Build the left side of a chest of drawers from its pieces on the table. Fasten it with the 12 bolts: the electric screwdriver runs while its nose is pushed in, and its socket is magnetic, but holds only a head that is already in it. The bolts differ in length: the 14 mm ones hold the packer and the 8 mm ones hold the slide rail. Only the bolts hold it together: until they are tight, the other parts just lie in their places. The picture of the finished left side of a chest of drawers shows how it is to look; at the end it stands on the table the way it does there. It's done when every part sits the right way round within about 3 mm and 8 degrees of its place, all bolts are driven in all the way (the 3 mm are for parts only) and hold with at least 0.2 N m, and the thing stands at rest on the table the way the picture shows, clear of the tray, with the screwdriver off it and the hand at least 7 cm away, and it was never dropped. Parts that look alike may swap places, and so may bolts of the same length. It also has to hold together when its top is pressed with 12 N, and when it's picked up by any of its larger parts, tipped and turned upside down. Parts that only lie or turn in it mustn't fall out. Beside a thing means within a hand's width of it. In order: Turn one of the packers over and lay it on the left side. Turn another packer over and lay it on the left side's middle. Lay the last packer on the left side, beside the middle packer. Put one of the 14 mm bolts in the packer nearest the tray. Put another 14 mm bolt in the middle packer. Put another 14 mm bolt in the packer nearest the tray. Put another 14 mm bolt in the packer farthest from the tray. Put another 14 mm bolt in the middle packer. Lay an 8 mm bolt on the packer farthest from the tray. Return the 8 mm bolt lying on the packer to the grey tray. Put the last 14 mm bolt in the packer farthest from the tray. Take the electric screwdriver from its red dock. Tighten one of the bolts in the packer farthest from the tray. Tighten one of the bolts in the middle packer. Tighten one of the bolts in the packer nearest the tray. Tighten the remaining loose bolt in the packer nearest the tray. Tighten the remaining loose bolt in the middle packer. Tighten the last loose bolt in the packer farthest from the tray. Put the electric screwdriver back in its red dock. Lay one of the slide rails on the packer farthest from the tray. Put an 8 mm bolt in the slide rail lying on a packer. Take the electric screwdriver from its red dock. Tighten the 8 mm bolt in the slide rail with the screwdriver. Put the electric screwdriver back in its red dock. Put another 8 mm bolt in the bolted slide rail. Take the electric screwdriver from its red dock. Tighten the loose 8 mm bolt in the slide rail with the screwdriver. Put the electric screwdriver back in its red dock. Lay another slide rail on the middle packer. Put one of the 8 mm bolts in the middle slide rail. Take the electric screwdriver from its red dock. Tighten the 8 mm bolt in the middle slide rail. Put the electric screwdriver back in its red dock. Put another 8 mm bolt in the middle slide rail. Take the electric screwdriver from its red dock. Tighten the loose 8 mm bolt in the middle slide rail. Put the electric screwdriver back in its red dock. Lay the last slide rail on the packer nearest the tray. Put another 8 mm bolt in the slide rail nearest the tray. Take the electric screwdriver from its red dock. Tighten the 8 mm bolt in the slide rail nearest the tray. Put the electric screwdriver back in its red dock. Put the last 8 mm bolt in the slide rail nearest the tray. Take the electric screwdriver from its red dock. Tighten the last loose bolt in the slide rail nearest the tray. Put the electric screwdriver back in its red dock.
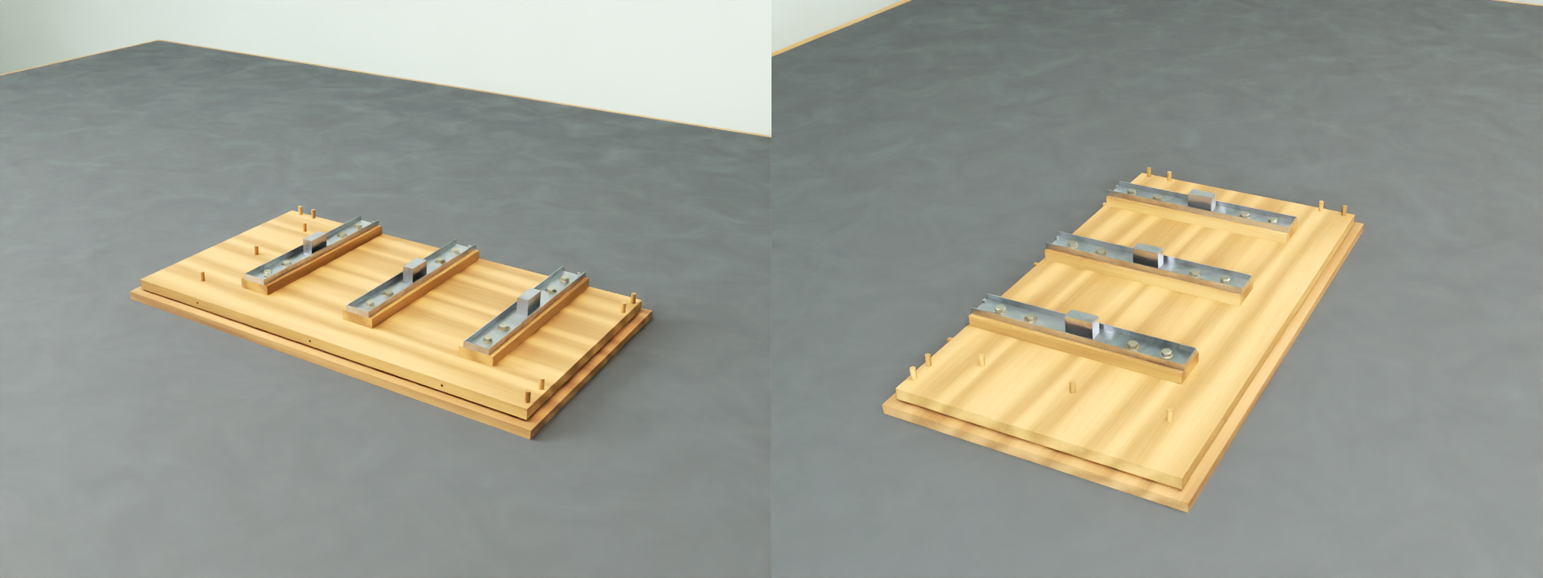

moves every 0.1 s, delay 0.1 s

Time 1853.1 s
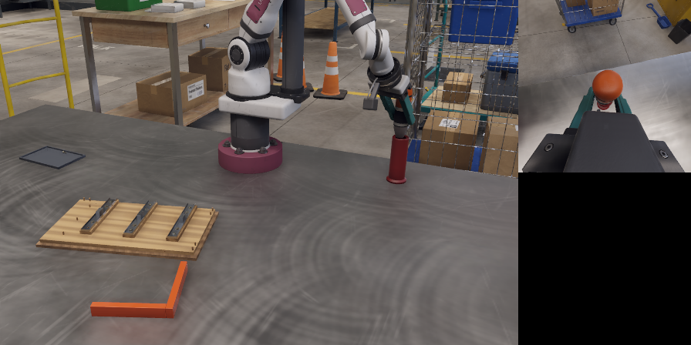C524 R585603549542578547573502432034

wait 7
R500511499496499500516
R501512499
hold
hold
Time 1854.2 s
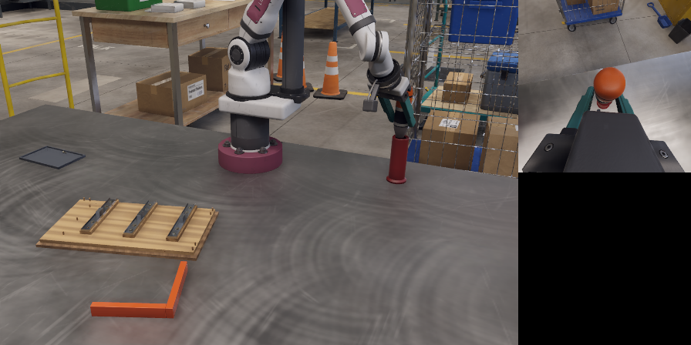C524 R586606549541579546574500432050

hold
hold
hold
hold
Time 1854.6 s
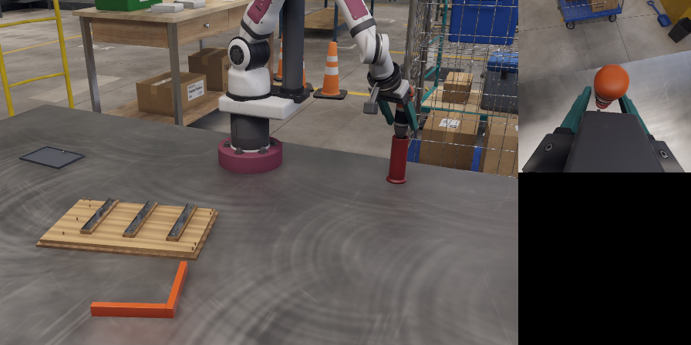C524 R586606549542579545574499432050

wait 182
R499499500
R498496498
R496492495
R493487491
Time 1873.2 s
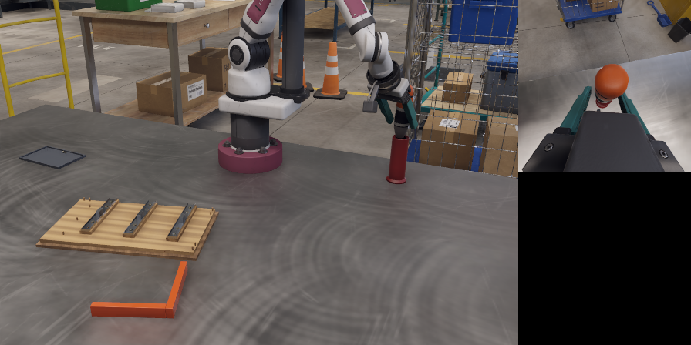C524 R585604548542579544574499432050

R491482489
R490478488
R488476487
R486473486
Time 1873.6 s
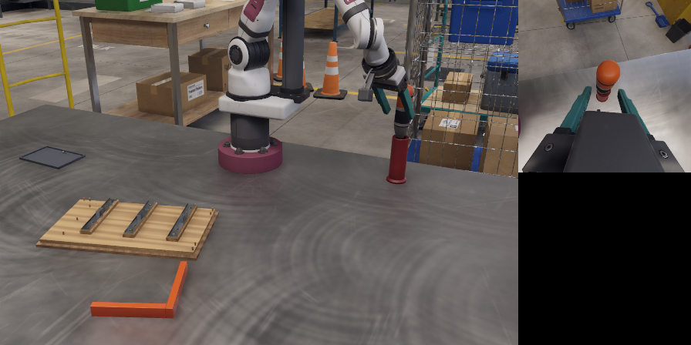C524 R579593542542579544573499432050

R485470487501500501500
R484465491501501502500
R480466494501502503460
R468478491501504504500
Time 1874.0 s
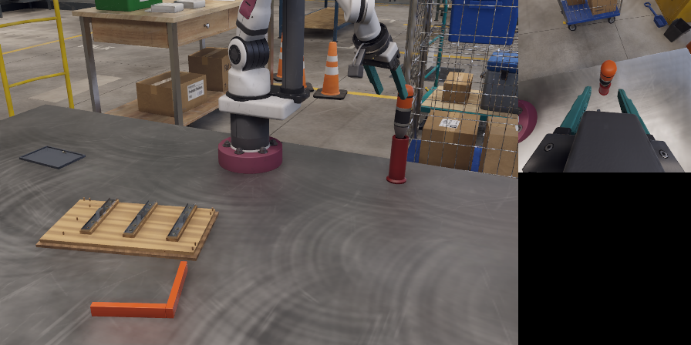C524 R573580538541580544572501431050

R456492487502504505500
R451502486502504505500
R449507486501505506500
R450510487501506506500
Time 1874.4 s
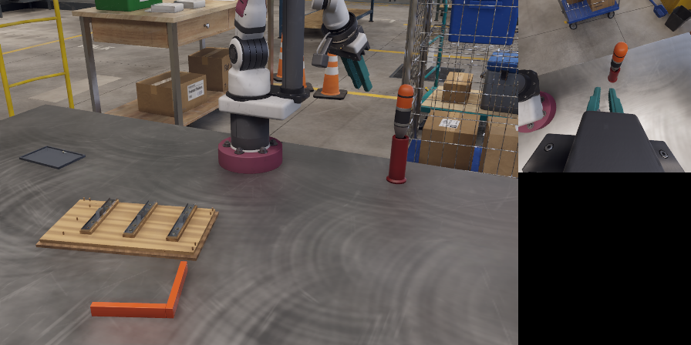C524 R550580532540582542565507424010

R450512488501506507500
R448512489501505507500
R446512489501505507500
R446512488501506508500
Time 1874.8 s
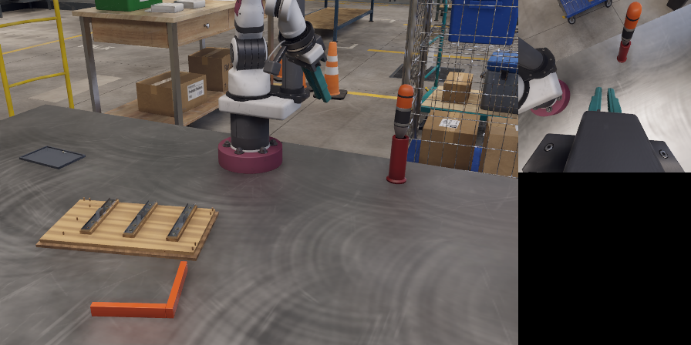C524 R530584527537584540558512419010

R447512487501507508500
R448512488501507508500
R448512490501507508500
R447513493500507508500
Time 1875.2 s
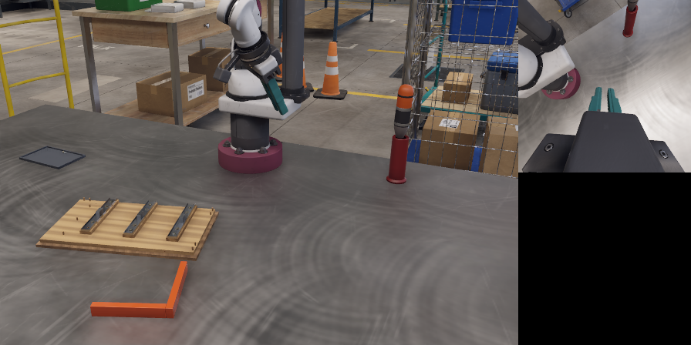C524 R508589522534586537547519414010

R445513496500507508500
R444513500500508508500
R445513503500508508500
R447513506501508508500
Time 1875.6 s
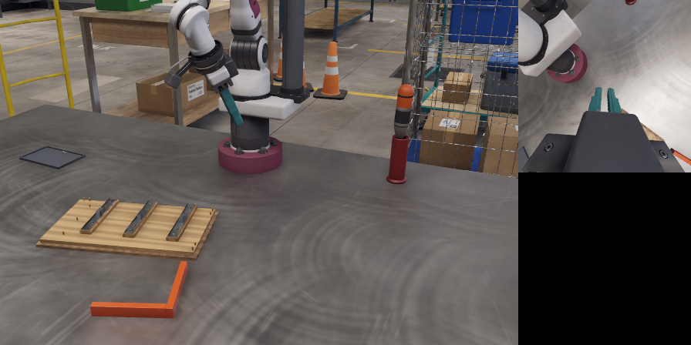C524 R484594522530589533533523409010

R447512508501508509500
R448512512500508508500
R449512516500508508500
R451512521500509508500
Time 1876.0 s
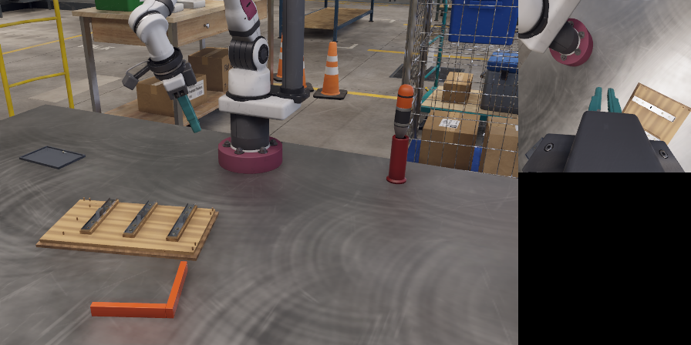C524 R462599527526592530519526405010

R453511525500509508500
R454509529500508508500
R455507530500508507500
R455507531500509507500
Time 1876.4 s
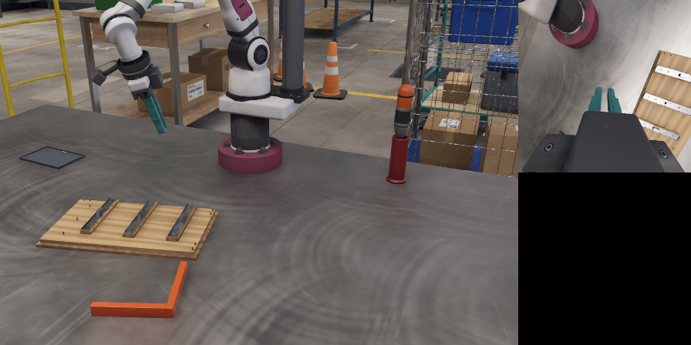C524 R442603539521594526503526403010

R456509531501509507500
R456509532501508507500
R456510532500508507500
R457510533500508507500
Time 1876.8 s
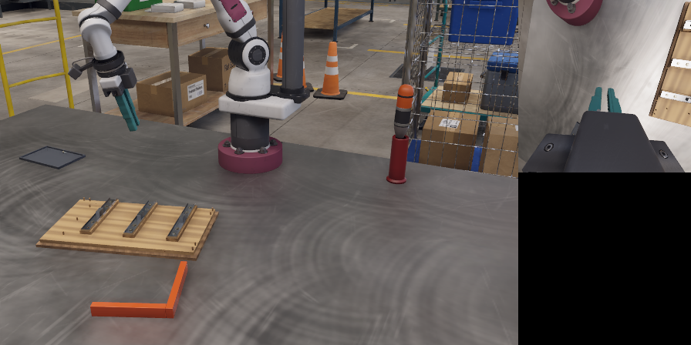C524 R421607554516596522486525404010

R457510534500508506500
R457509532499508506500
R456509530499508506500
R456509530500508505500
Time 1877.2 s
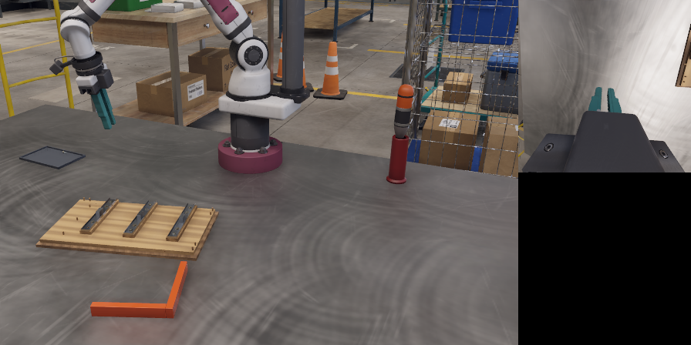C524 R403611567512597519472522406010

R456509530500507505500
R457509530500507506500
R457511530499507505500
R456515529499507505500
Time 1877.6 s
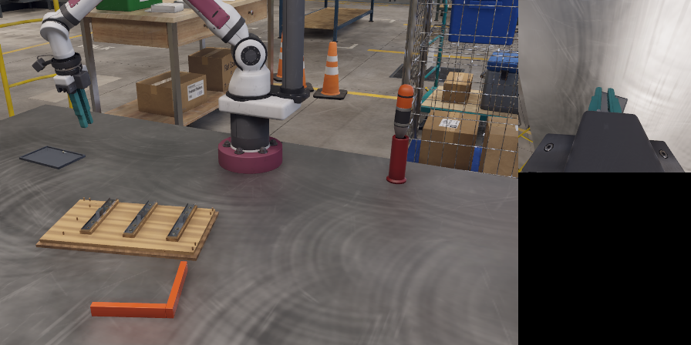C524 R384615580509598516461518410010

R456518529500506505500
R459521529500506505500
R464525526499505504500
R472530519499504503500
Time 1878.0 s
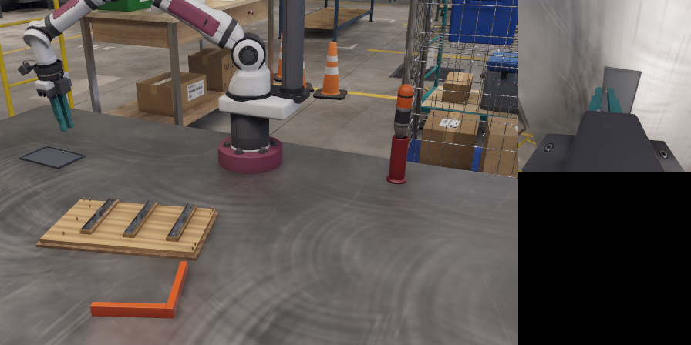C524 R370623591507599514453516413010

R481532512500503503500
R491527505
R497519500
R500512499
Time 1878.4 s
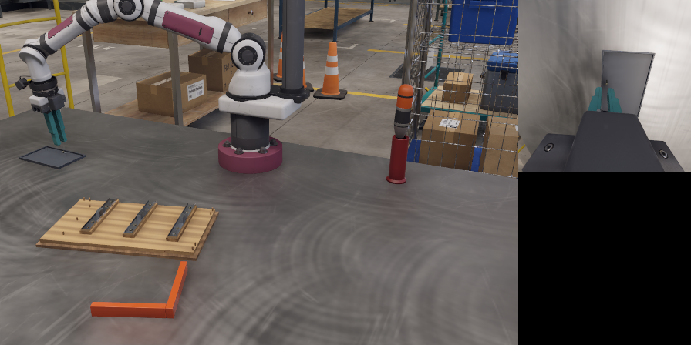C524 R365634594505599514450515415010

R500506499
R500503500
hold
hold
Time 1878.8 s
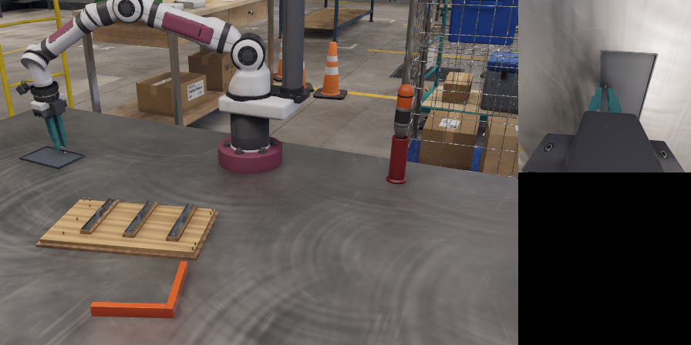C524 R365636594505599514450515415010

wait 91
R500501499
R501502499
R501504500
R500504501
R500504500
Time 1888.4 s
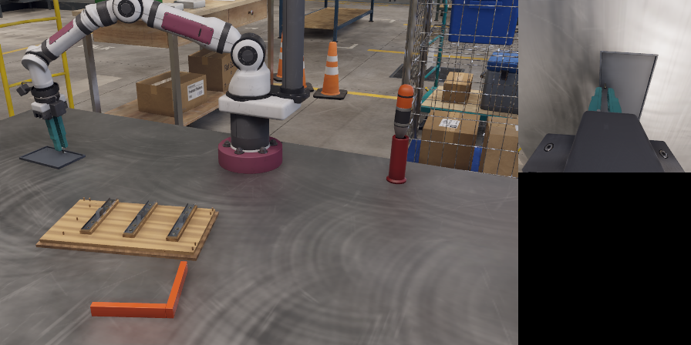C524 R365637594505599514450515415010

R500504500
R500503500
R500502501
R500502500
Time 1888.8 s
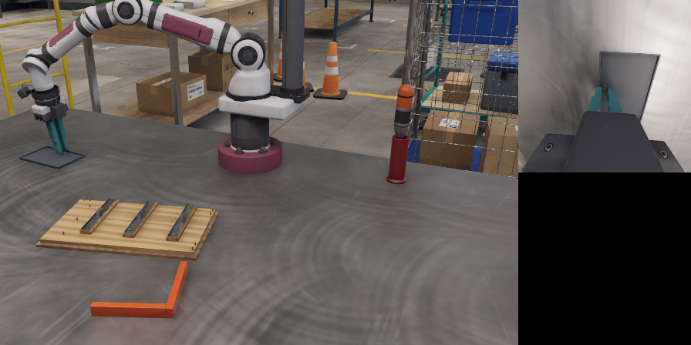C524 R365639594505599514450515415010

R500502500
hold
hold
R500500500500500500490
hold
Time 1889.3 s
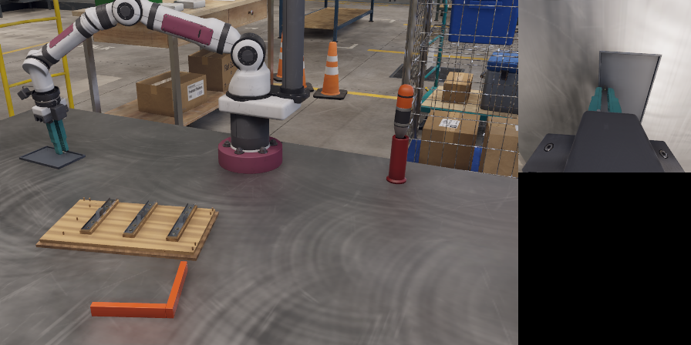C524 R365639594505599514450515415010

hold
hold
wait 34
R499497500500501500500
R498492498499503501500
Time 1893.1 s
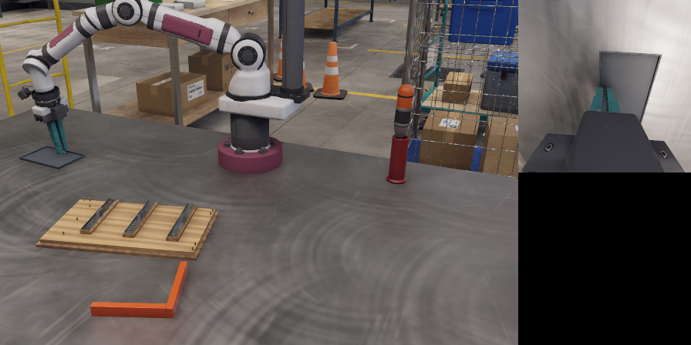C524 R365639594505599514450515415006

R496490496497509502500
R493494494495520504500
R492499493493526505500
R492501494493525505500
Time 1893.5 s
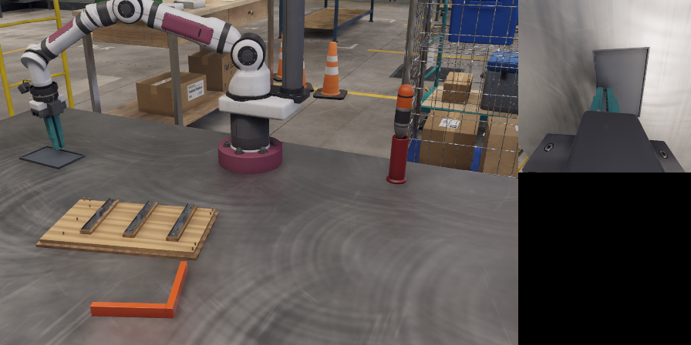C524 R362636591502600507429506430006

R494504495494518504500
R496507496497509502500
R498508498
R499506499
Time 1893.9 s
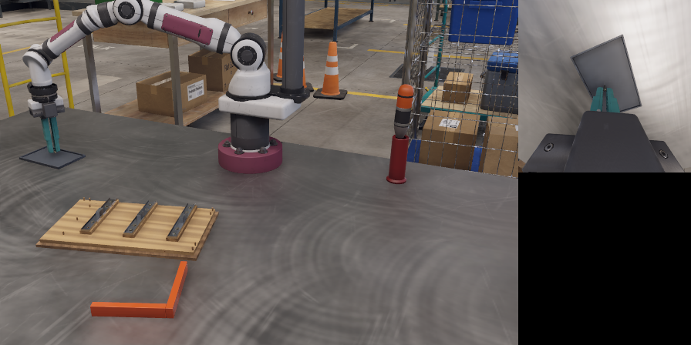C524 R361638590500600501418500443006

R500503499
hold
hold
hold
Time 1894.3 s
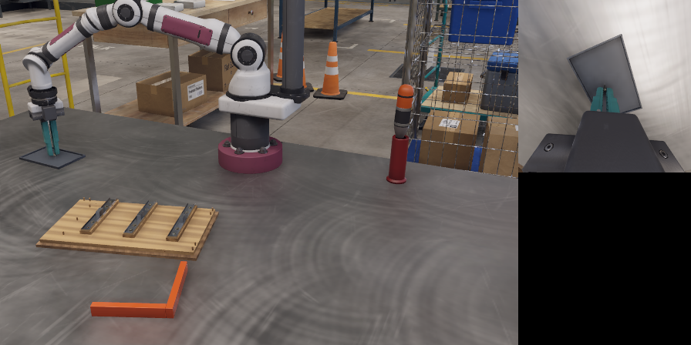C524 R361639589499600501418500443006

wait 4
R500501500500500500514
R500501500500500500504
hold
hold
hold
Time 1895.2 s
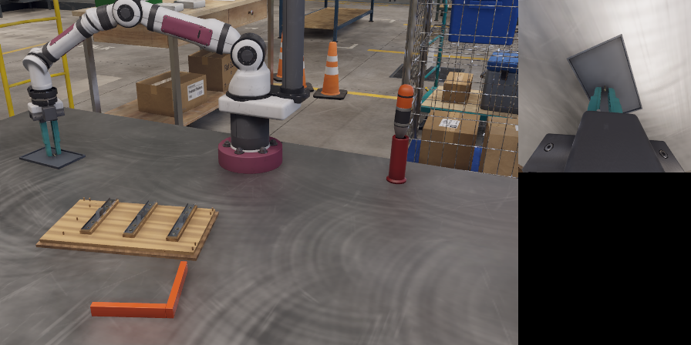C524 R361639589499600501418500443010

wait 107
R500500500500498500500
R499500501500495500500
R499501502500494500500
R498501502500494500500
